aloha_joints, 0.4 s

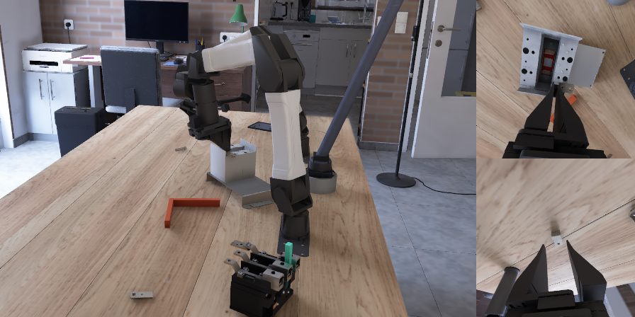R joints -13 22 94 53 93 11, 416 -383 805, 16 -9 -98, 41 91 -2, 39. L joints 36 10 94 78 81 75, 259 70 887, -13 -10 -99, -64 77 0, 7. Camera 65 1336 1302, 12 -94 -33, -99 -14 3
[0.628, 0.177, 1.646, 1.365, 1.410, 1.315, 0.09, -0.227, 0.386, 1.649, 0.930, 1.625, 0.187, 0.52]

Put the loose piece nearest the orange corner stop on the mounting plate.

[0.629, 0.176, 1.645, 1.365, 1.410, 1.315, 0.29, -0.227, 0.386, 1.648, 0.930, 1.624, 0.187, 0.52]
